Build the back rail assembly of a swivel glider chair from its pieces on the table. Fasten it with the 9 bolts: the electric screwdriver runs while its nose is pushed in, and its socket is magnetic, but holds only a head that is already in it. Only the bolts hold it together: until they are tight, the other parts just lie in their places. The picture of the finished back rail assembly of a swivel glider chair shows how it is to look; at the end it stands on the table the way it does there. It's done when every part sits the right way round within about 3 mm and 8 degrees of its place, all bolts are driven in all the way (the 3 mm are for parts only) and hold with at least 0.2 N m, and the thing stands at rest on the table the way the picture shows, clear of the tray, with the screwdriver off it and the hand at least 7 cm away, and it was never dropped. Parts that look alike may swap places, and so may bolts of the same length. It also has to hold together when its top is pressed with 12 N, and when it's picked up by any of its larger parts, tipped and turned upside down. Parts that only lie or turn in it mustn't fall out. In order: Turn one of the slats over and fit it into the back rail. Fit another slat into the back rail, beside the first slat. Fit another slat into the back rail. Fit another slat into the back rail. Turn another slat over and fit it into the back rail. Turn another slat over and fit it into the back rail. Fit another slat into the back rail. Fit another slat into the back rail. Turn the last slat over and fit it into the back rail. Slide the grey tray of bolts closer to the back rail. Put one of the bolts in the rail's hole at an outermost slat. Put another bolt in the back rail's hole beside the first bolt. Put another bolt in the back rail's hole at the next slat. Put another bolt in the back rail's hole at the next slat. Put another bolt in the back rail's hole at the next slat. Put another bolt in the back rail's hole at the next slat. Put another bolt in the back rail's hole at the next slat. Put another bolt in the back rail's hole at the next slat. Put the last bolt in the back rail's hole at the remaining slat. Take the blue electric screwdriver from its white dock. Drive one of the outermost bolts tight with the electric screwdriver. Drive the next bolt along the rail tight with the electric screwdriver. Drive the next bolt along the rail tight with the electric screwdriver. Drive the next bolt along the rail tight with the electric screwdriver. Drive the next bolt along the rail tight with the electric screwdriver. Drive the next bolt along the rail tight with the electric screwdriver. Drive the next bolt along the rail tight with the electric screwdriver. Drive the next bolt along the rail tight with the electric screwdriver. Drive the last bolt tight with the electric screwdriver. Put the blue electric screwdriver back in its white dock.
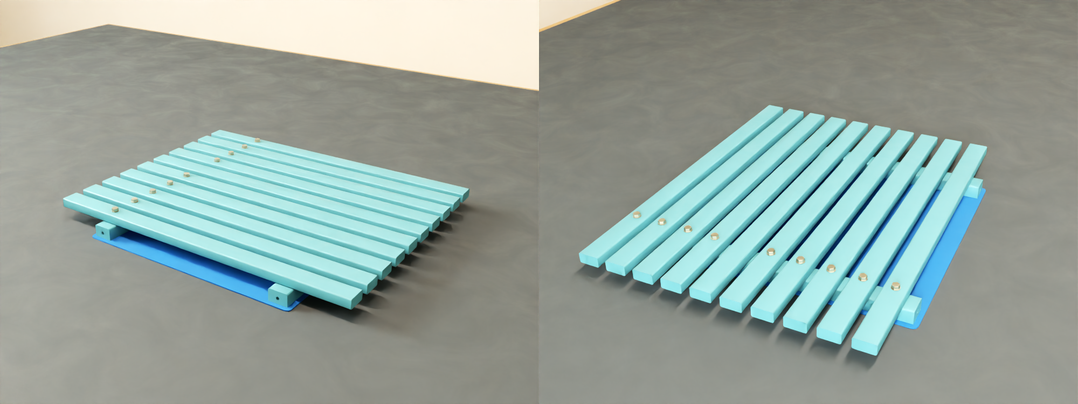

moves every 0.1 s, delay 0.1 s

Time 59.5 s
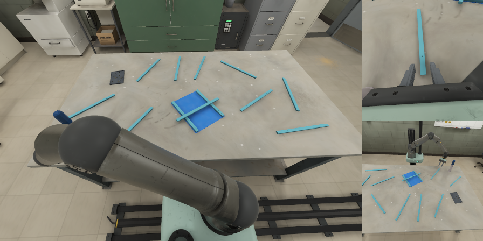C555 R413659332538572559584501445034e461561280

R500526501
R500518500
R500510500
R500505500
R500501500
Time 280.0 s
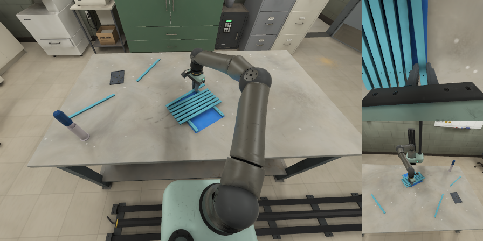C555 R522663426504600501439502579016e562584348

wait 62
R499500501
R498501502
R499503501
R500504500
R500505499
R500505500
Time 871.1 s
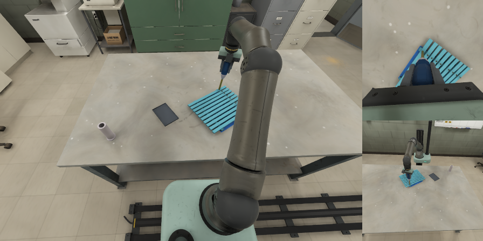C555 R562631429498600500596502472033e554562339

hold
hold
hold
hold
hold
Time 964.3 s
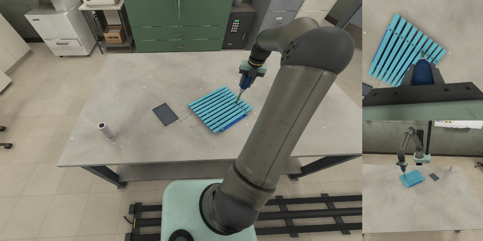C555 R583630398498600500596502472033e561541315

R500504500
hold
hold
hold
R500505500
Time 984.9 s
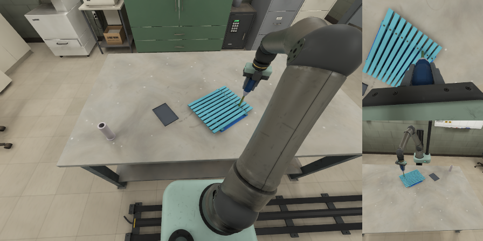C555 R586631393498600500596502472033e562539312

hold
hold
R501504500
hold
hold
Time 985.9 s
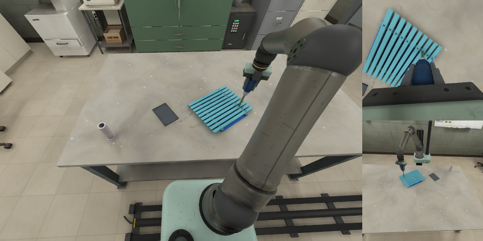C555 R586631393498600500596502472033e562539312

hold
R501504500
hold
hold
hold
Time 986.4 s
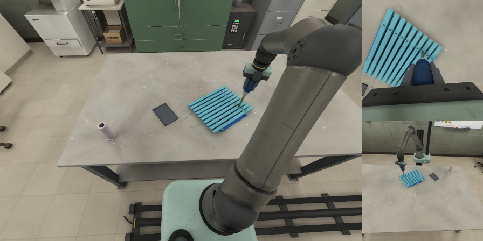C555 R586631393498600500596502472033e562539312

hold
hold
hold
hold
hold
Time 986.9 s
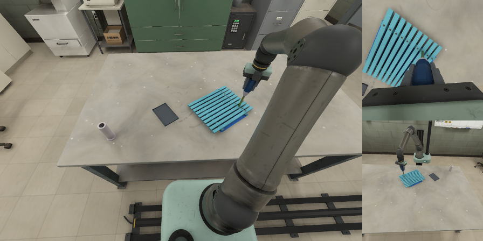C555 R586631393498600500596502472033e562539312

hold
hold
hold
hold
hold
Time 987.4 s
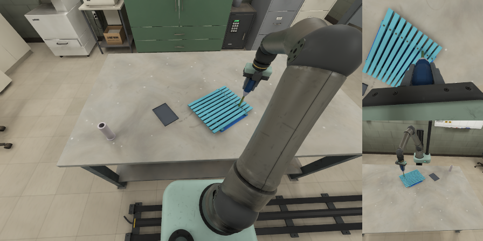C555 R586631393498600500596502472033e562539312

hold
R500501500
R500497500
R500495500
R500494500
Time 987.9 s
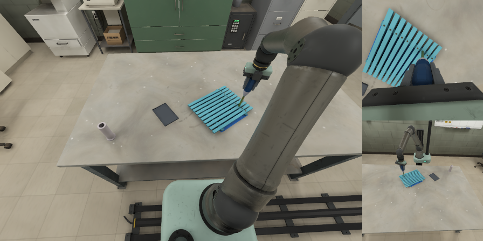C555 R586630393498600500596502472033e562539312

R500493500
hold
hold
hold
hold
hold
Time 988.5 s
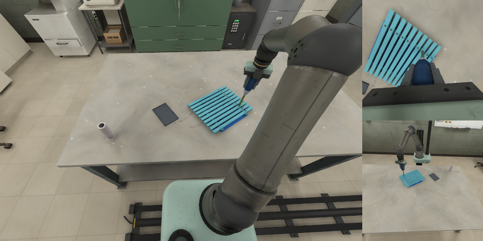C555 R586629393498600500596502472033e562538311

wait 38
R500496499
R501493497
R505493492
R509496487
R508499488
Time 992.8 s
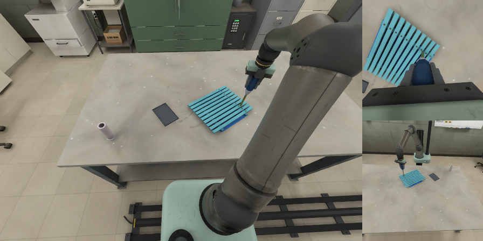C555 R588627390498600500596502472033e561537309

R505501492
R503502497
hold
hold
hold
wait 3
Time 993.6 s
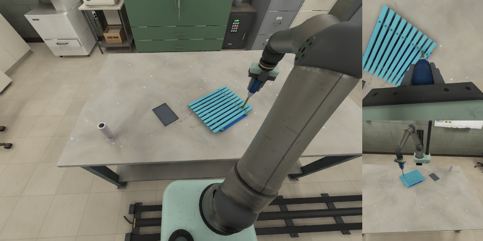C555 R590628388498600500596502472033e562536307

hold
hold
hold
R499499499
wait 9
R500501500
R500503500
hold
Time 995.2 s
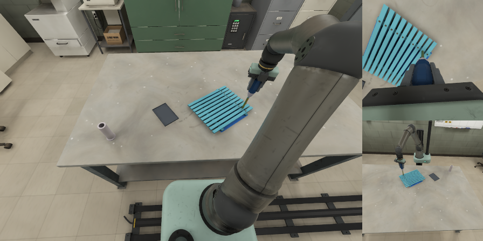C555 R590628387498600500596502472033e562536307

R500501499
R500500500
R500501500
hold
hold
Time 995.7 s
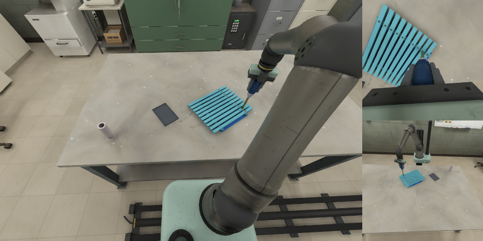C555 R590629388498600500596502472033e562536308

hold
R500502500
hold
hold
R500502500
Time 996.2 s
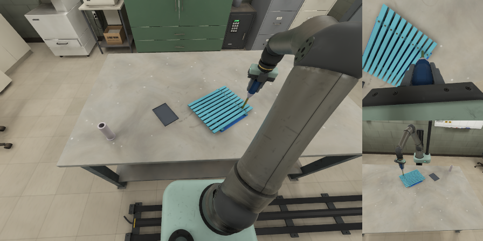C555 R590629388498600500596502472033e562536308

hold
R500503500
hold
hold
hold
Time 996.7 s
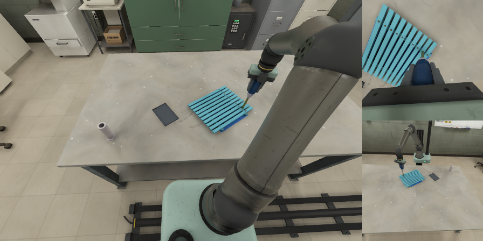C555 R590629388498600500596502472033e562537308

hold
hold
R500503500
hold
hold
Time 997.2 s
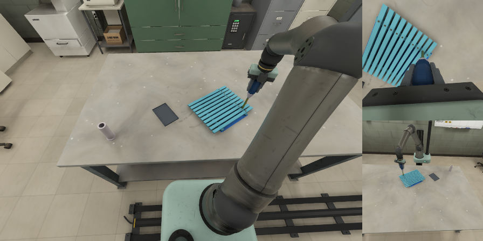C555 R590629388498600500596502472033e562537308

hold
hold
hold
R500502500
hold
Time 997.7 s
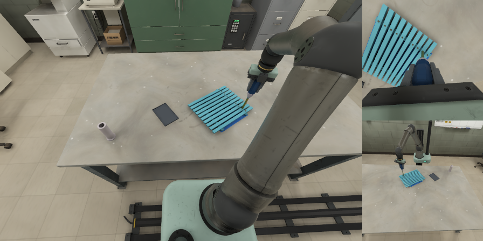C555 R590629388498600500596502472033e562537308

hold
hold
hold
hold
hold
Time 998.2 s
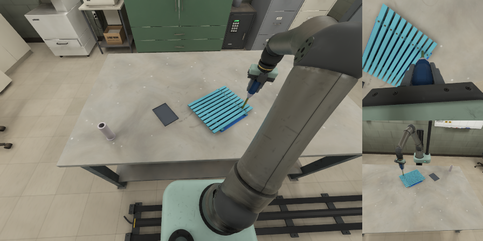C555 R590629388498600500596502472033e562537308

hold
hold
hold
hold
hold
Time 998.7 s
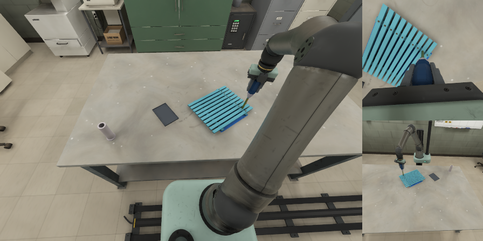C555 R590629388498600500596502472033e562537308

hold
hold
hold
hold
hold
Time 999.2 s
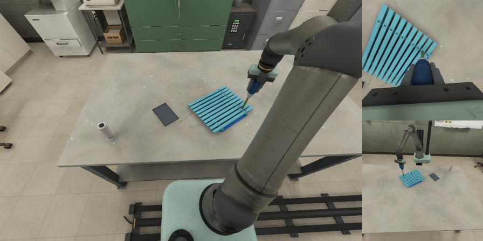C555 R590629388498600500596502472033e562537308

hold
hold
hold
hold
hold
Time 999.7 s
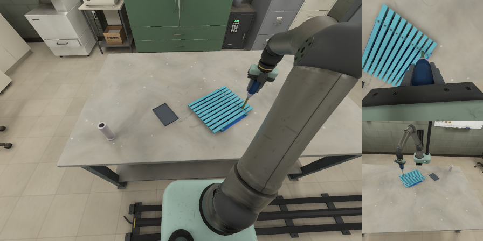C555 R590629388498600500596502472033e562537308

hold
hold
hold
hold
hold
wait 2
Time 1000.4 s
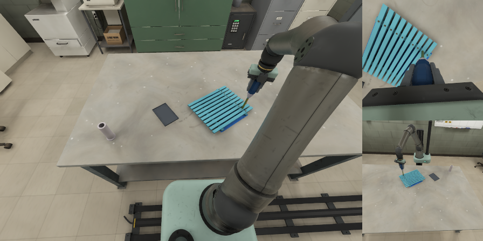C555 R590629388498600500596502472033e562537308

hold
R500503500
R500504500
R500505500
R500505500
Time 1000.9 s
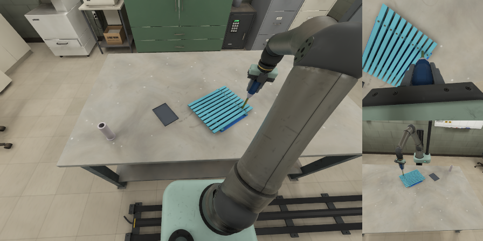C555 R590630388498600500596502472033e562537308

R500505500
hold
hold
hold
R500504500
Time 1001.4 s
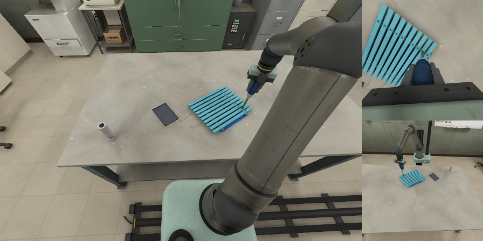C555 R590630388498600500596502472033e562537308

R500505500
hold
hold
hold
hold
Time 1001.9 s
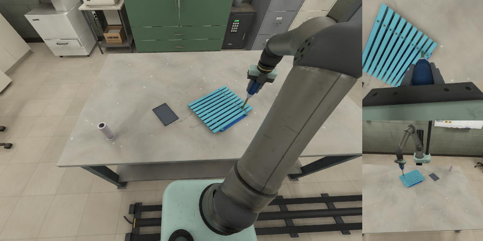C555 R590630388498600500596502472033e562537308

hold
hold
hold
hold
R499504500
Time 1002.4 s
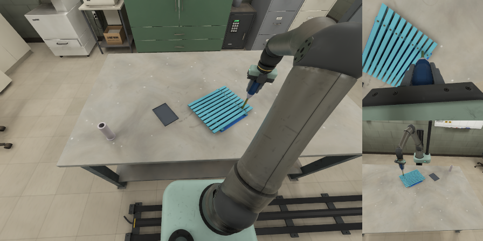C555 R590630388498600500596502472033e562537308

hold
R500504500
hold
hold
R500505500
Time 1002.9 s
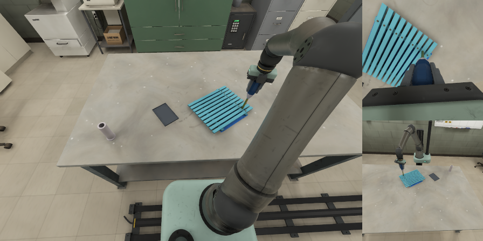C555 R590630388498600500596502472033e562537308

hold
hold
hold
hold
hold
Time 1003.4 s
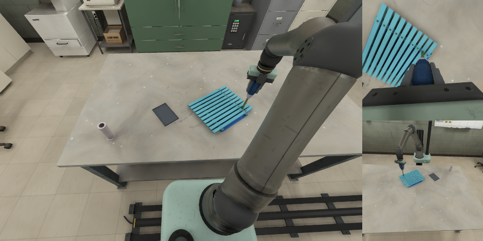C555 R590631388498600500596502472033e562537308

hold
hold
hold
hold
R501505500
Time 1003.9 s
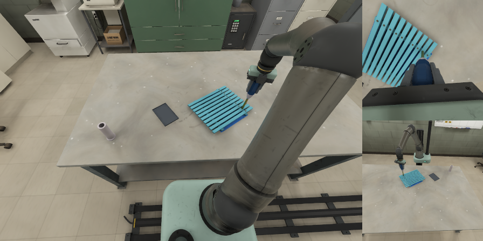C555 R590631388498600500596502472033e562537308

hold
R500505499
hold
hold
R500505500
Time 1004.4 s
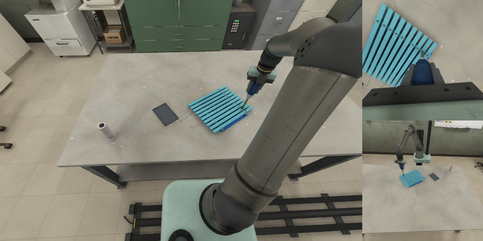C555 R590631388498600501596502472033e562537308

hold
hold
hold
hold
hold
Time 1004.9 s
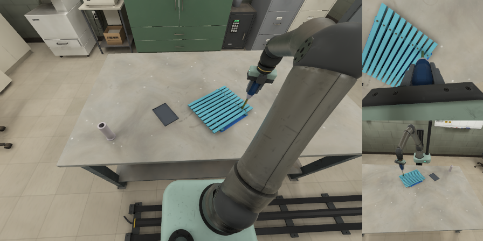C555 R590631388498600500596502472033e562537308

R500505500
hold
hold
hold
hold
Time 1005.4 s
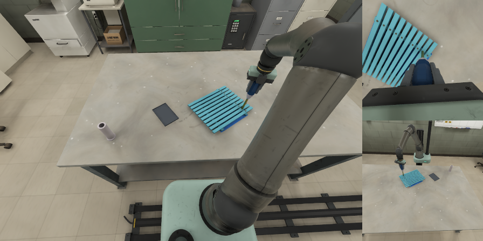C555 R590631388498600500596502472033e562537309

hold
hold
hold
hold
hold
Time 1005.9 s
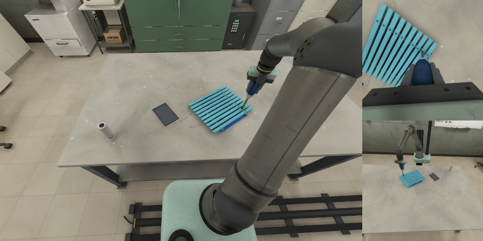C555 R590631388498600500596502472033e562537309

hold
hold
hold
hold
hold
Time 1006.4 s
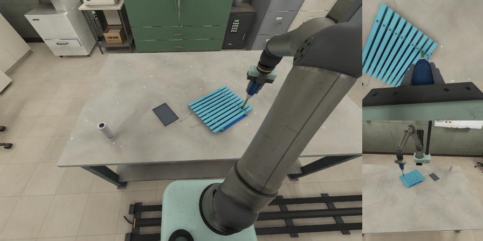C555 R590631388498600500596502472033e562537309

hold
hold
hold
R500504500
R500500500
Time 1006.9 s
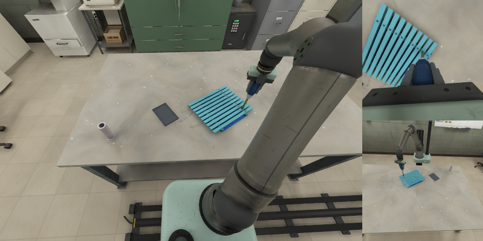C555 R590631388498600500596502472033e562537309

R500496500
R500494500
R500494500
hold
R500497500
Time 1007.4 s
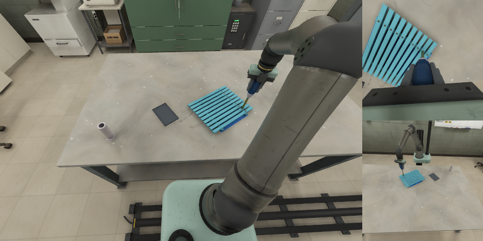C555 R590629388498600500596502472033e562537308

R500499500
hold
hold
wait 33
R500498499
R502494497
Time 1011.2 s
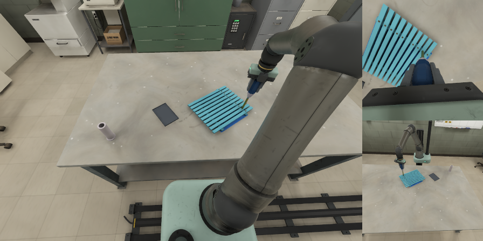C555 R590629388498600500596502472033e562536308

R504491495
R504495493
R504502493
R503505495
R502505497
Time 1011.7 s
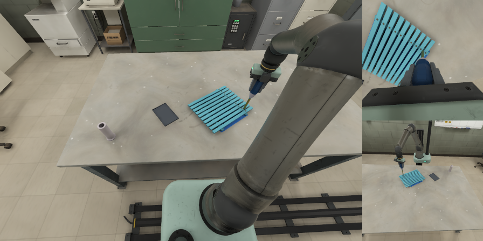C555 R591627385498600500596502472033e562535306

R501503498
R502500497
hold
hold
hold
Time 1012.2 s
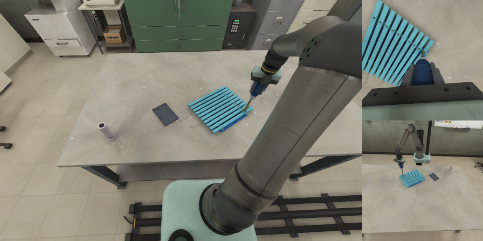C555 R592629384498600500596502472033e562535305

hold
hold
hold
R499496500
R499492501
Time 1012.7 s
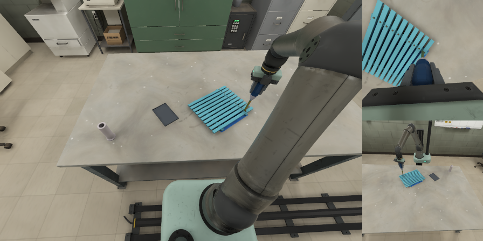C555 R592629384498600500596502472033e562535305

R501490503
R503491504
R505494505
R505496505
R503498503
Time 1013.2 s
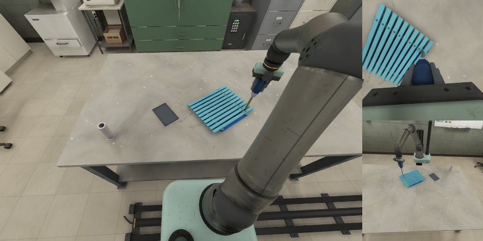C555 R593625385498600500596502472033e562535306

hold
hold
hold
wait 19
R500499498
R500501493
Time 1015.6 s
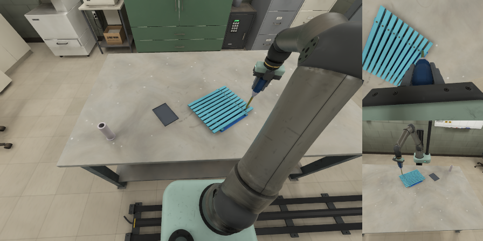C555 R594625386498600500596502472033e563536306

R499503490
R499504490
R500504493
hold
R500500500
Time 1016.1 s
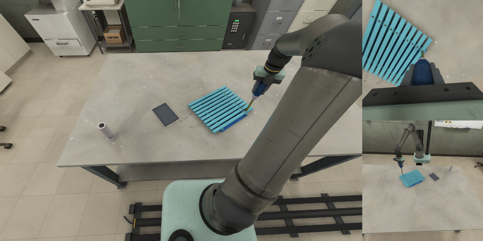C555 R594627382498600500596502472033e562534304

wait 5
R500500500
R500502500
R500503500
R499502501
R499503501
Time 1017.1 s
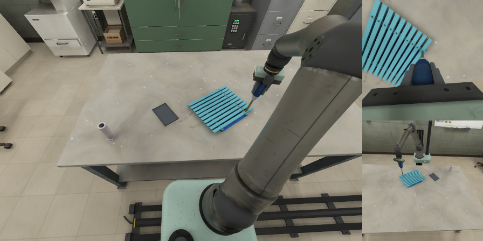C555 R594628382498600500596502472033e562535304

R499503502
R499503502
hold
R500503501
hold
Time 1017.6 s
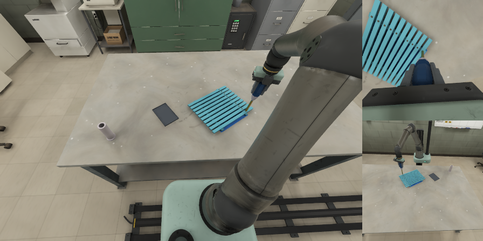C555 R593628382498600499596501472033e562535305

R499503501
R499503501
R499504500
hold
hold
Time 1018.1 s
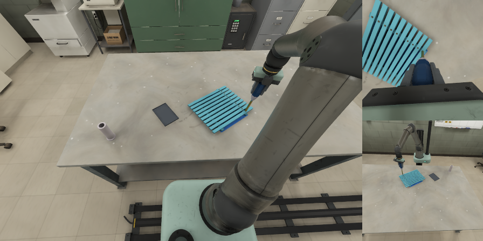C555 R593629383498600500596502472033e562535305

hold
hold
hold
R500503500
hold
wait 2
